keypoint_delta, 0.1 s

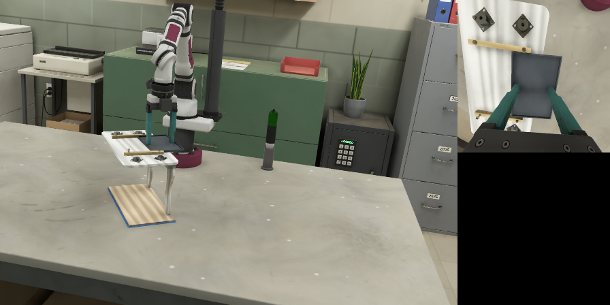R -166 463 1442, 0 100 0, 89 0 45, 60. Camera 669, 3 32 95, 100 -9 0

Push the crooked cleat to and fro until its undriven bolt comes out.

R500500500482500491518500509
